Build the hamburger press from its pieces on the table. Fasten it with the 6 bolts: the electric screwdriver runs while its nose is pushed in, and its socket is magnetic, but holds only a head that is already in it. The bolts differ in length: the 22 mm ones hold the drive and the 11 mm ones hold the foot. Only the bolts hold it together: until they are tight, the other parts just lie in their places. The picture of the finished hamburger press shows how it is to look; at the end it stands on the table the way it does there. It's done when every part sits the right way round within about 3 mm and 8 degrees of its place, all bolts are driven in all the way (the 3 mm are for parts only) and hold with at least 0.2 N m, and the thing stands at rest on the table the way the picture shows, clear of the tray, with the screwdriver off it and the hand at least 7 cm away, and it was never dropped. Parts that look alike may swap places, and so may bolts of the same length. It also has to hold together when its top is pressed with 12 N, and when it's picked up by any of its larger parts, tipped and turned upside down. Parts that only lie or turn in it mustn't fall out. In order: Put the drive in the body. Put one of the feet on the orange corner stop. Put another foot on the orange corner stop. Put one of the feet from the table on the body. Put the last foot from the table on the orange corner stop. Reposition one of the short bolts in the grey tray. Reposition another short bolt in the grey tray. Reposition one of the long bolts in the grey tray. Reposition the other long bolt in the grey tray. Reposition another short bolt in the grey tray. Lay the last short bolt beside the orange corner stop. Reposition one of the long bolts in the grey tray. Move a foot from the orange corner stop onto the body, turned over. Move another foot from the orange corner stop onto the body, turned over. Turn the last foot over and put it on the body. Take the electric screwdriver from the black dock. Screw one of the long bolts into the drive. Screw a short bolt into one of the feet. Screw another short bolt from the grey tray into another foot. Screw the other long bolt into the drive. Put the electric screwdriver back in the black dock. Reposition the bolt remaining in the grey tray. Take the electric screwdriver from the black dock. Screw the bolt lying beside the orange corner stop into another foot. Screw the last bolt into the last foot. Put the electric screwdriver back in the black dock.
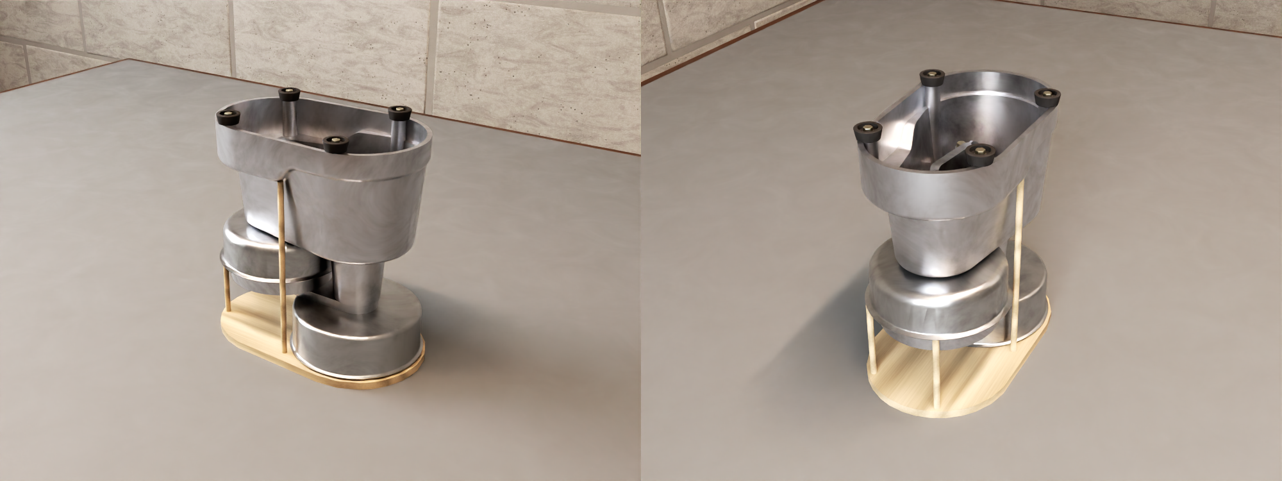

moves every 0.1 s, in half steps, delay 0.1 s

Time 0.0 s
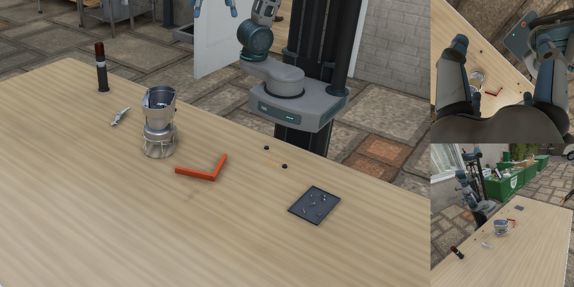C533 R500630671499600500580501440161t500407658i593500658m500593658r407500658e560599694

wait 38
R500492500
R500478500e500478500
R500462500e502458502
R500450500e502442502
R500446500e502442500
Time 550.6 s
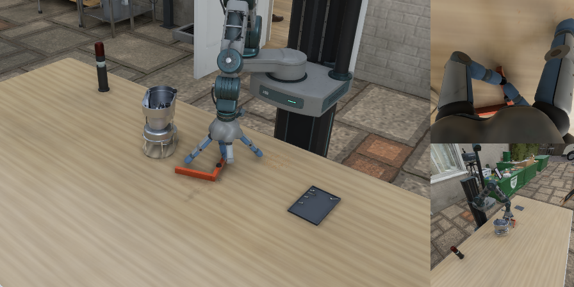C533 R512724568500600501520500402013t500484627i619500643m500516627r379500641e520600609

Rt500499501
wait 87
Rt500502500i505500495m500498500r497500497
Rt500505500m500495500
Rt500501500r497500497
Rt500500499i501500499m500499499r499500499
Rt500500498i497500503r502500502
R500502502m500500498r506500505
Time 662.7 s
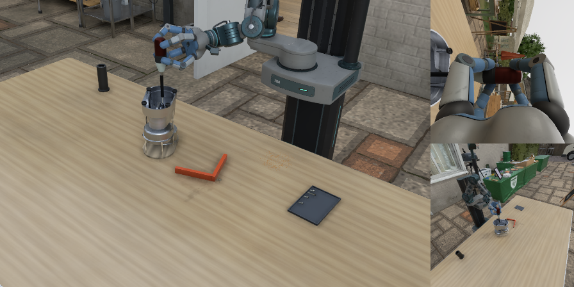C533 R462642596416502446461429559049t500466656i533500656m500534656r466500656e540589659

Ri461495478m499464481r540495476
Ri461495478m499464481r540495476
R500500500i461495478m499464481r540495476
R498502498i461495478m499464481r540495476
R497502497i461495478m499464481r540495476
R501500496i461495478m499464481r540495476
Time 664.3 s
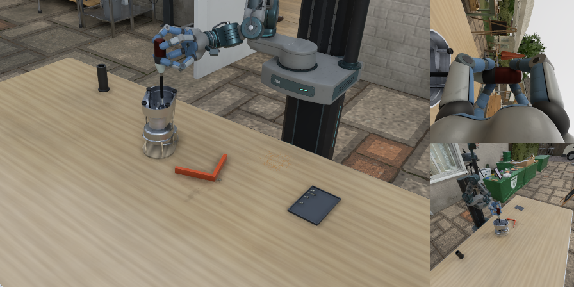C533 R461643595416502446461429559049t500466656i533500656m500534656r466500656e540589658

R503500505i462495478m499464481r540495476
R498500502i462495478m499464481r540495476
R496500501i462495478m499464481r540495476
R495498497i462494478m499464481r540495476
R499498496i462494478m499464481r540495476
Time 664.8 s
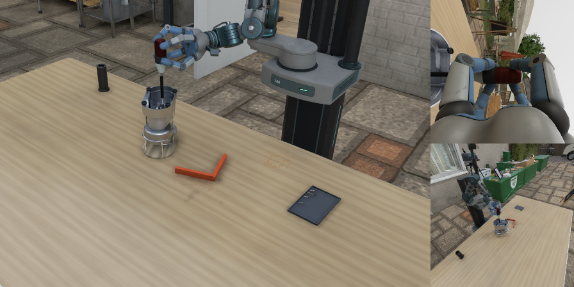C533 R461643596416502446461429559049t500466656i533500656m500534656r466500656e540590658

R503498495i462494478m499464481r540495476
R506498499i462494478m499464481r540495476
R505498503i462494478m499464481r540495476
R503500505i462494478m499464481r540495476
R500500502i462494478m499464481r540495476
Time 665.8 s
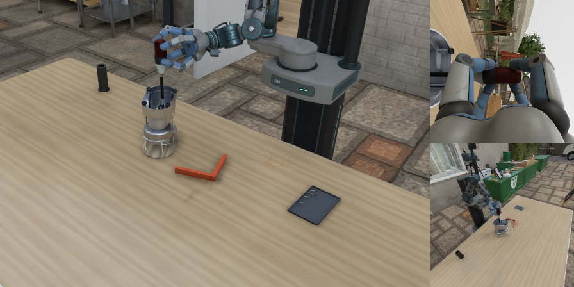C533 R462643596416502446461429559049t500466656i533500656m500534656r466500656e540590658

R500506500i462494478m499464481r540495475
R500506500i462494478m499464481r540494476
R500508500i462494478m499464481r540494476
R500508500i462494478m499464481r540494476
R500506500i462494478m499464481r540494476
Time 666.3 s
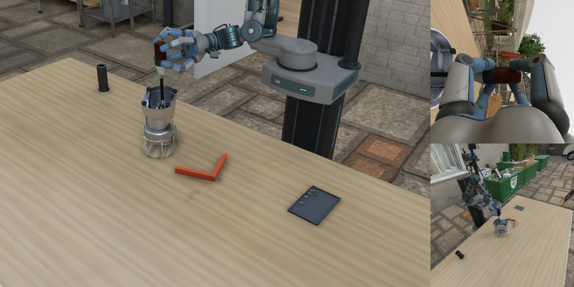C533 R461645596416502446461429559049t500466656i533500656m500534656r467500656e540591656

R500504500i462494478m499464481r540494476
R500504500i462494478m499464481r540494476
Ri462494478m499464481r540494476
R502502500i462494478m499464481r540494476
Ri462494478m499464481r540494476
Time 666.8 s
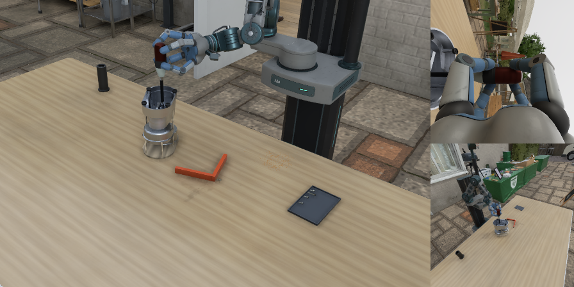C533 R461646596416502446461429559049t500466656i533500656m500534656r467500656e540592655

R500504500i461494478m499464481r540494476
Ri461494478m499464481r540494476
R500498500i461494478m499464481r540494476
R500498500i461494478m499464481r540494476
Ri462494478m499464482r540494476
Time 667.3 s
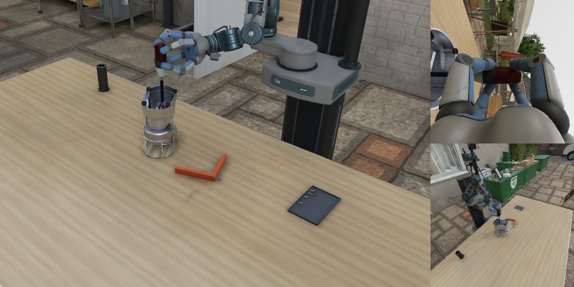C533 R462646596416502446461429558049t500466656i533500656m500534656r466500656e540592655

Ri462494478m499464482r540494476
Ri462494478m499464481r540494476
Ri462494478m499464481r540494476
Ri462494478m499464481r540494476
R500498500i462494478m499464482r540494476
Ri462494478m499464482r540494476
Ri462494478m499465482r540494476
Ri462494478m499464482r540494476
Ri462494478m499465482r540494476
Ri462494478m499465482r540494476
Ri462494478m499465482r540494476
Ri462494478m499465482r540494476
Ri462494478m499465482r540494476
Ri462494478m499465482r540494476
Ri462494478m499465482r540494476
Ri462494478m499465482r540494476
Ri462494478m499465482r540494476
Ri462494478m499465482r540494476
Ri462494478m499465482r540494476
Ri462494478m499465482r540494476
Ri462494478m499465482r540494476
R500500500i462494478m499465482r540494476
R500506500i462494478m499465482r540494476
R500510500i462494478m499465482r540494476
R500512500i461494478m499465482r540494476
Ri461494478m499465482r540494476
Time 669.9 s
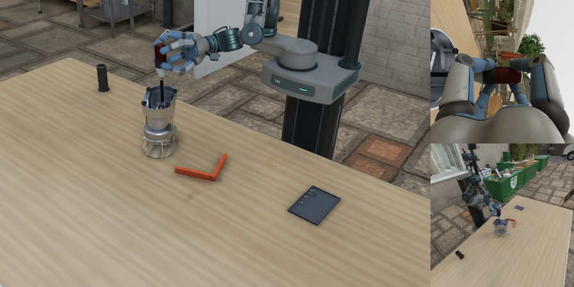C533 R461647596416501446461429559049t500466656i533500656m500534656r467500656e540593655

Ri461494478m499465482r540494476
Ri461494478m499465482r540494476
Ri461494478m499465482r540494476
Ri461494478m499465482r540494476
R500508500i461494478m499465482r540494476
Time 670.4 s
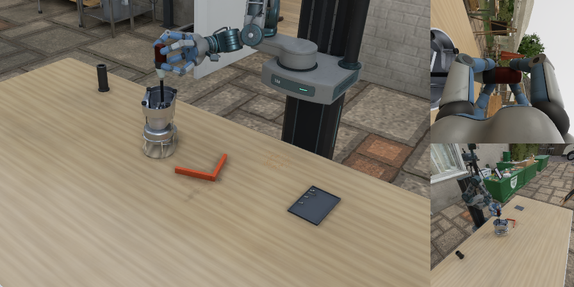C533 R461647596416501446461429559049t500466656i533500656m500534656r467500656e539593655

Ri461494478m499465482r540494476
Ri461494478m499465482r540494476
R498508500i461494478m499465482r540494476
Ri461494478m499465482r540494476
R500508500i461494478m499465482r540494476
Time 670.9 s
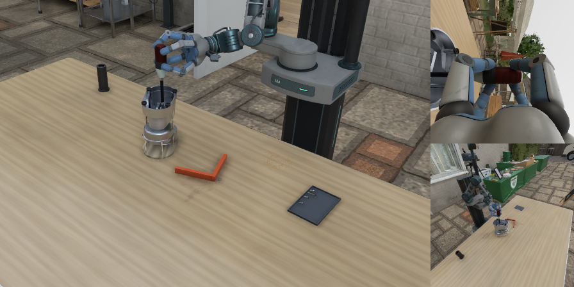C533 R462647596416501446461429559049t500466656i533500656m500534656r467500656e540594654

Ri461494478m499465482r540494476
R500508500i461494478m499465482r540494476
Ri461494478m499465482r540494476
R500510500i461494478m499465482r540494476
Ri461494478m499465482r540494476
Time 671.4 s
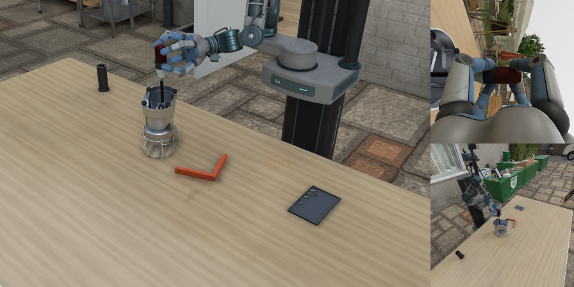C533 R462647596416501446461429559049t500466656i533500656m500534656r467500656e540594654

Ri461494478m499465482r540494476
Ri461494478m499465482r540494476
Ri461494478m499465482r540494476
Ri461494478m499465482r540494476
Ri461494478m499465482r540494476
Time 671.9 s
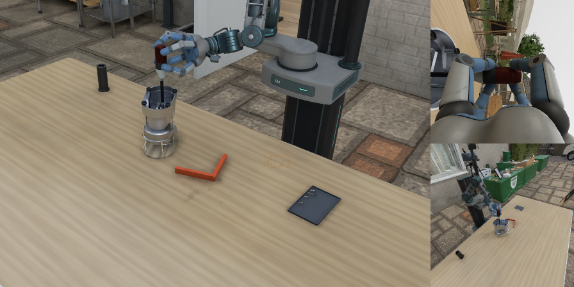C533 R462648596416501446461429559049t500466656i533500656m500534656r467500656e540594654

Ri461494478m499465482r540494476
R500510498i461494478m499465482r540494476
Ri461494478m499465482r540494476
R500510500i461494478m499465482r540494476
Ri461494478m499465482r540494476
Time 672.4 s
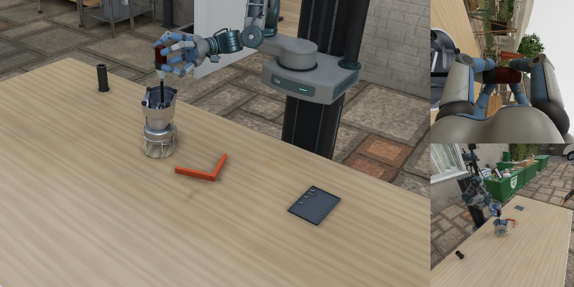C533 R462648596416501446461429559049t500466656i533500656m500534656r467500656e540594654

Ri461494478m499465482r540494476
Ri461494478m499465482r540494476
R500510500i461494478m499465482r540494476
Ri461493478m499465482r540494476
Ri461493478m499465482r540494476
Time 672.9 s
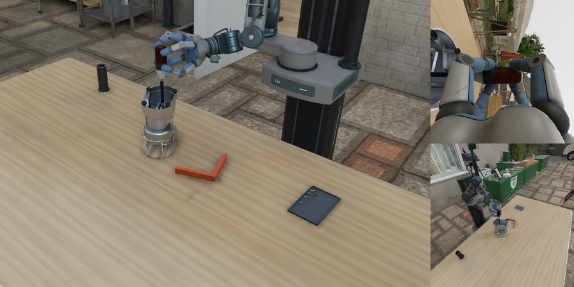C533 R462648596416501446461429559049t500466656i533500656m500534656r467500656e540594654

Ri461493478m499465482r540494476
Ri461493478m499465482r540494476
R500510500i461493478m499465482r540494476
Ri461493478m499465482r540494476
Ri461493478m499465482r540494476
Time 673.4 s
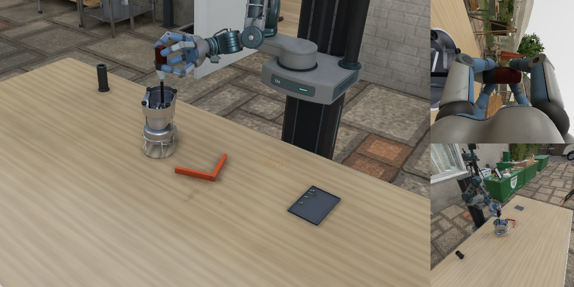C533 R462648596416501446461429559049t500466656i533500656m500534656r467500656e540595654

Ri461493478m499465482r540494476
R500510500i461493478m499465482r540494476
R498510500i461493478m499465482r540494476
R498510500i461493478m499465482r540494476
Ri461493478m499465482r540494476
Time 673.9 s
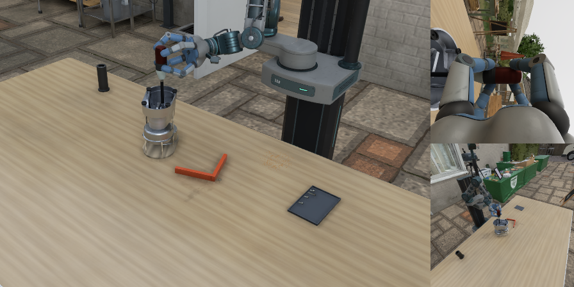C533 R462649596416501446461429559049t500466656i533500656m500534656r467500656e540595653

R500510500i461493478m499465482r540494476
Ri461493478m499465482r540494476
Ri461493478m499465482r540494476
R500510500i461493478r540494476
Ri461493478r540494476
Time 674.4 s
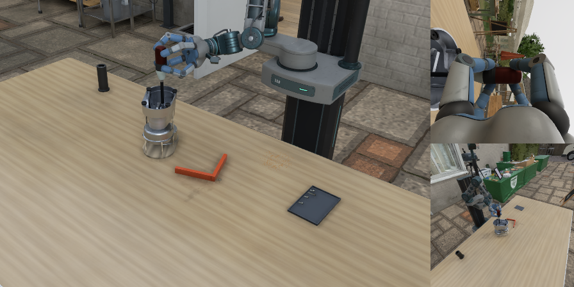C533 R462649596416501446461429559049t500466656i533500656m500534656r467500656e540595653

R500510500t500523491i461493478r540494476
R498512500500500498500i462493478m499465482r540494476
Ri461493478m499465482r540494476
R500500500500500500500i461493478r540494476
Ri461493478r540494476
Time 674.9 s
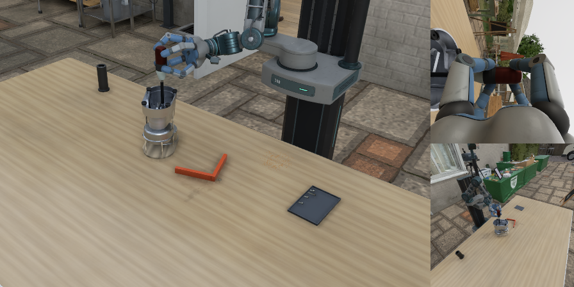C533 R462649596416501445461429559049t500466656i533500656m500535656r467500656e539596653

Ri461493478r540493476
R498506500500500498500i461493478r540493476
Ri461493478r540493476
Ri461493478r540493476
Ri461493478r540493476
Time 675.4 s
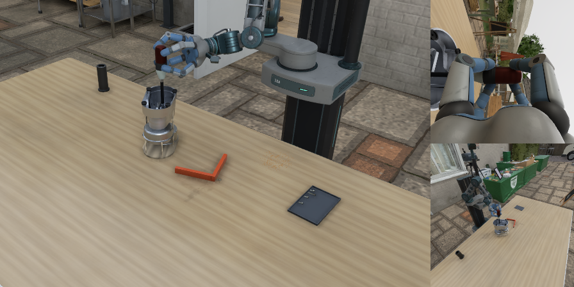C533 R462648596416501445461429559049t500466656i533500656m500535656r466500656e539595654

Ri461493478r540493476
Ri461493478r540493476
Ri461493478r540493476
R500504500i461493478r540493476
R500500500i461493478r540493476
R500494500i461493478r540493476
R500490500i462493478m499465482r540493476
R500482500i462493478m499465482r540493476
R500476500500500500500i462493478m499465482r540493476
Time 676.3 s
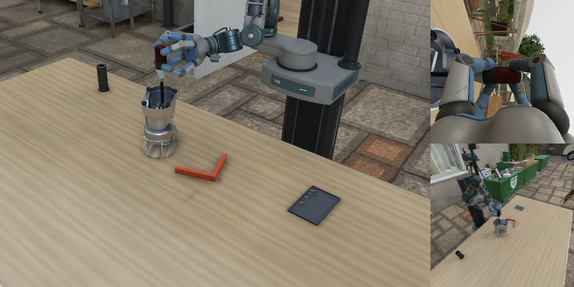C533 R462647596416501445461429558049t500466656i533500656m500534656r466500656e540594655

R500478500i462493478m499465482r540493476
R500480500i462493478m499465482r540493476
R500484500i462493478m499465482r540493476
R500490500i462493478m499465482r540493476
Ri462493478m499465482r540493476
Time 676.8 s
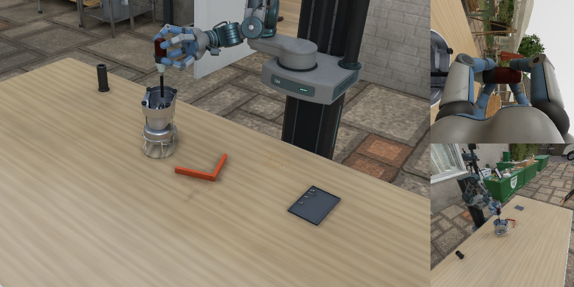C533 R462642596416502445461429558049t500466656i533500656m500534656r466500656e540589658

Ri462493478m499465482r540493476
Ri462493478m499465482r540493476
Ri462493478m499465482r540493476
Ri462493478m499465482r540493476
Ri462493478m499465482r540493476
Ri462493478m499465482r540493476
Ri462493478m499465482r540493476
Ri462493478m499465482r540493476
Ri462493478m499465482r540493476
Ri462493478m499465482r540493476
Ri462493478m499465482r540493476
Ri462493478m499465482r540493476
Ri462493478m499465482r540493476
Ri462493478m499465482r540493476
Ri462493478m499465482r540493476
Ri462493478m499465482r540493476
Ri462493478m499465482r540493476
Ri462493478m499465482r540493476
Ri462493478m499465482r540493476
Ri462493478m499465482r540493476
Ri462493478m499465482r540493476
Ri462493478m499465482r540493476
Ri462493478m499465482r540493476
Ri462493478m499465482r540493476
Ri462493478m499465482r540493476
Ri462493478m499465482r540493476
Ri462493478m499465482r540493476
Ri462493478m499465482r540493476
Ri462493478m499465482r540493476
Ri462493478r540493476
Ri462493478r540493476
Ri462493478r540493476
Ri462493478r540493476
Ri462493478r540493476
Ri462493478r540493476
Ri462493478r540493476
Ri462493478m499466482r540493476
Ri462493478m499466482r540493476
Ri462493478m499466482r540493476
Ri462493478m499466482r540493476
Ri462493478m499466482r540493476
Ri462493478m499466482r540493475
Ri462493478m499466482r540493475
Ri462493478m499466482r540493476
Ri462492478m499466482r540493476
Ri462492478m499466482r540493476
Ri462492478m499466482r540493476
Ri462492478m499466482r540493475
Ri462492478m499466482r540493475
Ri462492478m499466482r540493476
Ri462492478m499466482r540493476
Ri462492478m499466482r540493476
Ri462492479r540493476
Ri462492479r540493476
Ri462492479r540493476
Ri462492479r540493476
Ri462492479r540493476
Ri462492479m499466483r540493476
Ri462492479m499466483r540493476
Ri462492479m499466483r540493476
Ri462492479r540493476
Ri462492479m499466483r540493476
Ri462492479m499466483r540493476
Ri462492479m499466483r540492476
Ri462492479m499466483r540492476
Ri462492479m499466483r540492476
Ri462492479m499466483r540492476
Ri462492479m499466483r540492476
Ri462492479m499466483r540492476
Ri462492479m499466483r540492476
Ri462492479m499466483r540492476
Ri462492479m499466483r540492476
R502486500i462492478m499466483r540492476
R502470500i462492478m499466483r540492476
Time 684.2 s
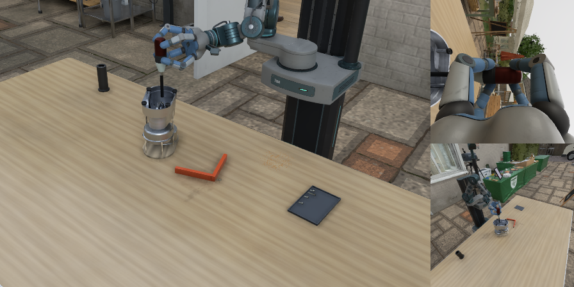C533 R462642596416502445461429558049t500466656i533500656m500534656r466500656e540589658

R508456492i462492479m499466483r540492476
R518450480i462492479m499466483r540492476
R539464454502498500500i462492479m499466483r540492476
R561488435506494499500i462492478m499466483r540492476
R575510423511490495500i462492478m499466483r540492476
